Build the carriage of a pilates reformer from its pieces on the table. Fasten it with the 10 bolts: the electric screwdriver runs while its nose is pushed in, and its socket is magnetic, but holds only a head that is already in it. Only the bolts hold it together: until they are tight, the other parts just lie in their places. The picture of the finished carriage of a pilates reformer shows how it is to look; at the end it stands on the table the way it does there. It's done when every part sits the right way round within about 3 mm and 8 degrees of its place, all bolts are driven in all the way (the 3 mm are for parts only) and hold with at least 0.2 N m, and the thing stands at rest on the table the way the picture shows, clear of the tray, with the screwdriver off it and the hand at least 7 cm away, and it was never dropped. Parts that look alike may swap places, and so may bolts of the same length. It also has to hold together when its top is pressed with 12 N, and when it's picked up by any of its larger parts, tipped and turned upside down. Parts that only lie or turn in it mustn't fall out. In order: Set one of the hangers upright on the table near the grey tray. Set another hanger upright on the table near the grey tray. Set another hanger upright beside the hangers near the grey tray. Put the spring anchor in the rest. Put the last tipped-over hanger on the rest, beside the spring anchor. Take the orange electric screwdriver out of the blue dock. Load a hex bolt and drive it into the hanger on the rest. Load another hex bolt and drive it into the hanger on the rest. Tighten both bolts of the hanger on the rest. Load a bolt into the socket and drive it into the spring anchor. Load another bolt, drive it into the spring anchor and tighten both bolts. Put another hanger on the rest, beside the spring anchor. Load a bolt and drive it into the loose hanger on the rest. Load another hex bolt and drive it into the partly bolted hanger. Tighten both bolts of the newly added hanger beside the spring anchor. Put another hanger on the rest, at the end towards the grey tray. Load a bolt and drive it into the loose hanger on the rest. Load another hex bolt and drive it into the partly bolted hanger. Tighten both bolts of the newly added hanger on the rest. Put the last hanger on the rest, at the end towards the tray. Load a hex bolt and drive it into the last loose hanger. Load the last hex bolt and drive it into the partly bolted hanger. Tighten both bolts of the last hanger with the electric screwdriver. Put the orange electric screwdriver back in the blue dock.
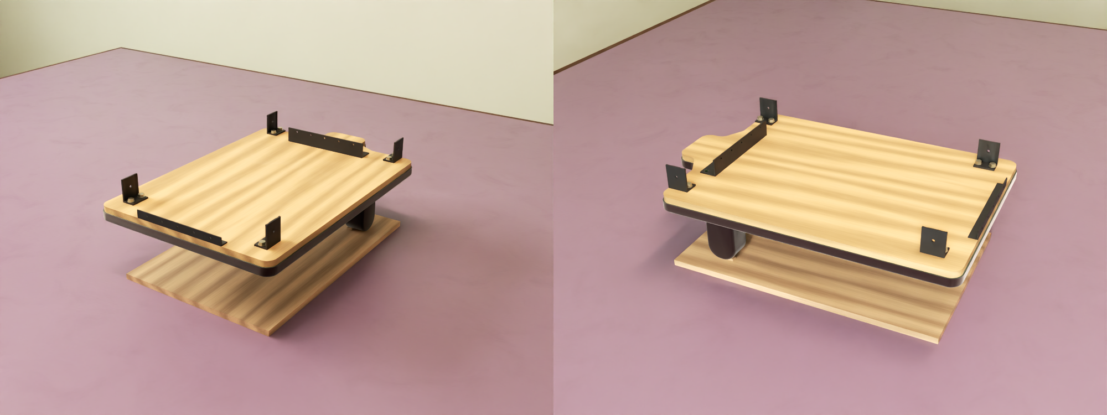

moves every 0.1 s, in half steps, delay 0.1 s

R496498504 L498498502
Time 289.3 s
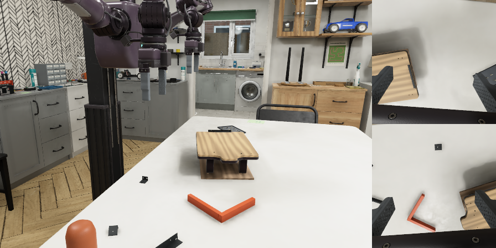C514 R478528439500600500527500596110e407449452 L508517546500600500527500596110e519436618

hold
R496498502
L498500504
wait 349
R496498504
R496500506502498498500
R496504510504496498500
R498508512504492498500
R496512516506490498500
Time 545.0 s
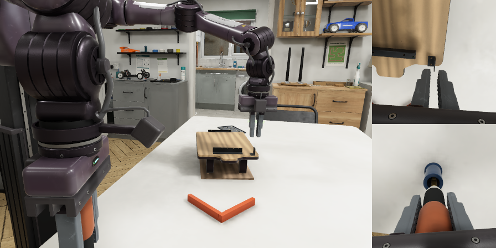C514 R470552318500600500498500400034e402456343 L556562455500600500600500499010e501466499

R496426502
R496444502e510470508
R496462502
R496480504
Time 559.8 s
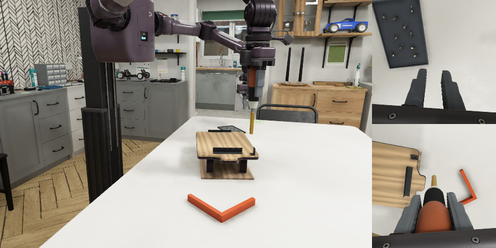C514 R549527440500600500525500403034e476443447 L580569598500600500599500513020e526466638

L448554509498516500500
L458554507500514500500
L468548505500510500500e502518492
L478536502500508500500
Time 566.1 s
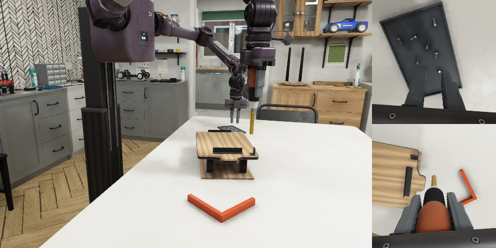C514 R549527440500600500525500403034e476443447 L566587600500600500600500497020e523473643

L500518508
L500528510500502498500
L500532510
L498526506
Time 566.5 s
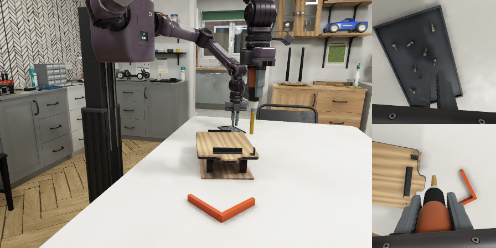C514 R549527440500600500525500403034e476443447 L567592601500600500600500497007e523475642

L496520504
L498514502
L498510502
L496508500
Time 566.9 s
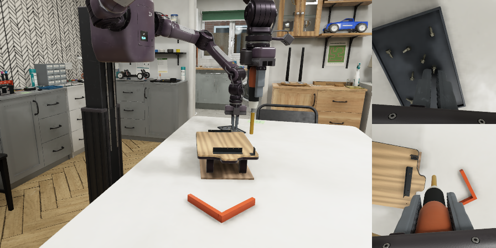C514 R549527440500600500525500403034e476443447 L567597602500600500600500497007e523478640

hold
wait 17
L498500502500500500493
hold
hold
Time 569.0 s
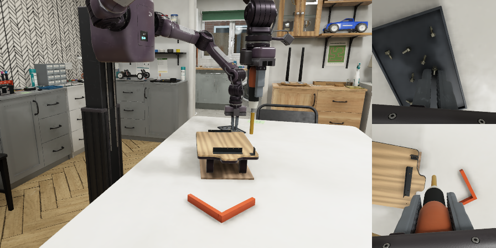C514 R549527440500600500525500403034e476443447 L566597602500600500600500497002e523478640

hold
hold
hold
hold
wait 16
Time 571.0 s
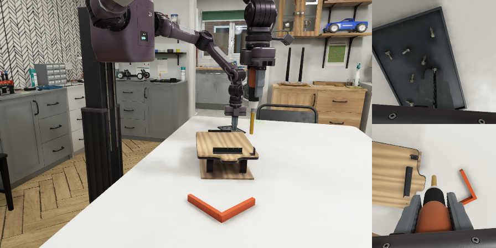C514 R549527440500600500525500403034e476443447 L567597602500600500600500497002e523478640

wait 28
L498498500
L498494500
L498486500498502500500
L498478498496506498500
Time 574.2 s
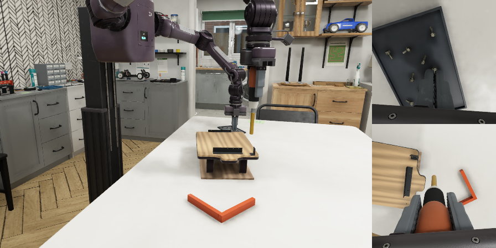C514 R549527440500600500525500403034e476443447 L567596602500600500600500496002e523478640

L496474494494514496500
L494472492492520494500
L492470488490524492500
L492472484488528490500e492480520
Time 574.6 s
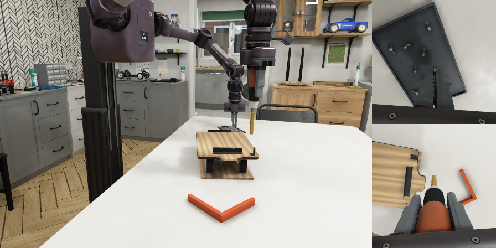C514 R549527440500600500525500403034e476443447 L566590600504600493598495482002e521474646

L492476482488530490500
L492478480488530488500
L488480478488530488500
L488480474490530488500
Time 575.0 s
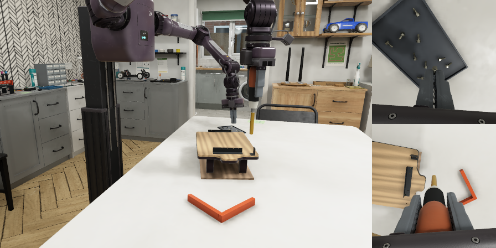C514 R549527440500600500525500403034e476443447 L564586595510598483591484461002e518470652

L486482474490530486500
L488484474490528484500
L488486474490528484500
L488486472490530484500
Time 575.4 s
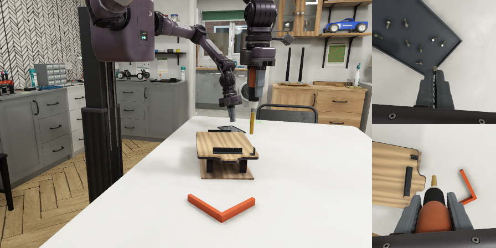C514 R549527440500600500525500403034e476443447 L562582590515595473578471444002e515469656

L486486472492530482500
L484488472492528482500
L484488472492526482500
L484488474492526482500
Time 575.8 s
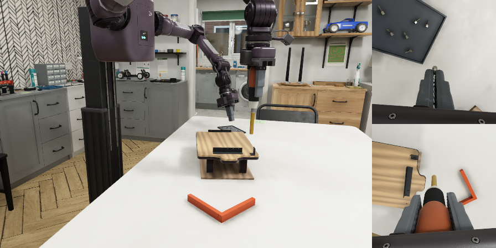C514 R549527440500600500525500403034e476443447 L559580583521591463559458431002e512469659

L486488474492528480500
L486488472494528480500
L486490474494526478500
L486490474494526478500
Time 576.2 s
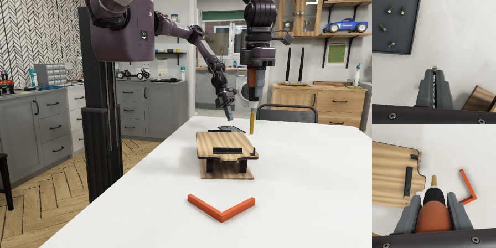C514 R549527440500600500525500403034e476443447 L556578577526585454536447423002e510470661

L486490476494524478500
L486488474494524476500
R496496506500502500500 L486490472496524476500e496514502
R494492512500504500500 L483490470496524476500
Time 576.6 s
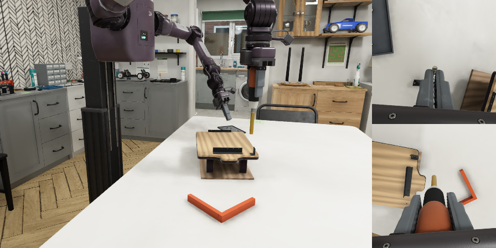C514 R549527440500600500524500403034e476443447 L553576571530578445511440421002e509471662

R492488526500510500500e502488506 L484490472496522474500e494520502
R491482544500516500500 L486490472496522474500
R487478564500522500500e498480508 L484490472496522474500
R485478580500530500500e498474510 L484490472496522472500
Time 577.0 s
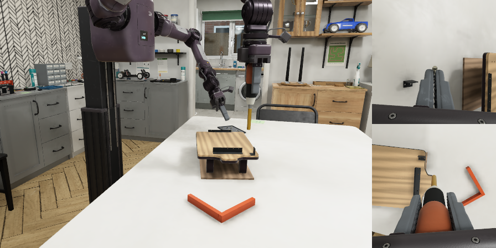C514 R548524449500600500513500401034e474439447 L550574565535570437485438423002e508475663

R486482588500532500500e502472516 L484492474498520472500
R486486590500534500500 L484492472498520472500
R486492590500534500500e514486522 L484494472498520472500
R488494590500534500500e518482528 L484492472498518472500e502522490
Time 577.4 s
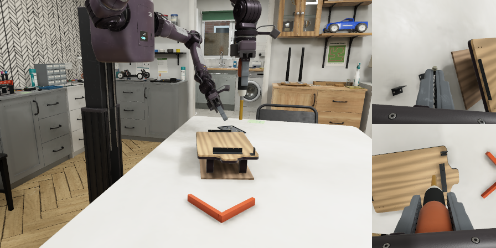C514 R545521469500600499488499401034e475434450 L547572559538561430461443428002e509478661

R488496590500534500500 L486492472497516470500
R488496594500534500500e525492532 L484492472497516470500
R488498592500532500500e527488538 L484492472499516470500
R488498590502532500500 L486492472499516470500
